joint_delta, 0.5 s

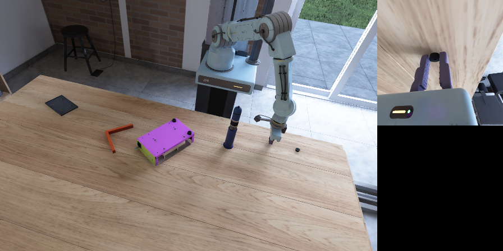R joints -33 58 12 103 -35 25 -29, 439 340 23, 1 1 -100, -100 0 -1, 19. Torso joints 565. Base. Camera 1322 106 825, -71 -14 -69, -26 96 7

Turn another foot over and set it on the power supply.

R343578393310411926393497
